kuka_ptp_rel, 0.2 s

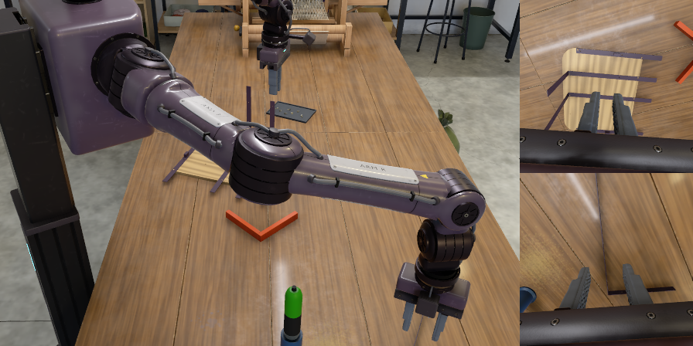R joints 71 79 -84 55 -77 5 -148, 387 -661 883, 0 0 -100, 56 -83 0, 40. L joints 119 12 -121 88 -66 29 -65, 515 42 1025, 0 -1 -100, -77 -64 1, 16. Torso joints 753. Base. Camera -184 -1063 1655, 42 71 -57, 86 -51 0

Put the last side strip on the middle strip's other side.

R: GRIP(35.4)
